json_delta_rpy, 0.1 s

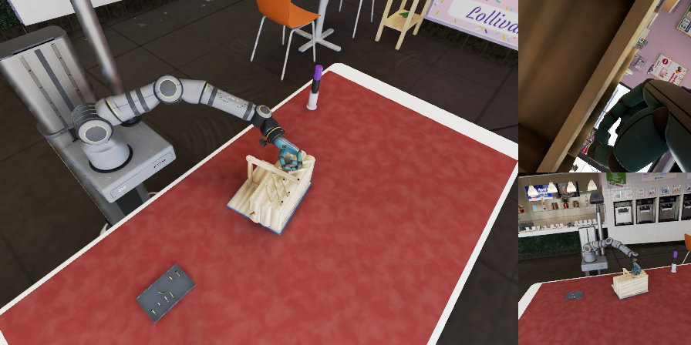R 589 360 162, 60 -72 -34, 76 64 0, 0, tips 15 34 89, 16 45 91, 6 37 58. Base. Camera 921 -177 946, -41 46 -79, 74 67 1

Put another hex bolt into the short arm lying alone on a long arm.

{"arm": {"position": {"x": 0.0, "y": -0.1, "z": -1.1}}}
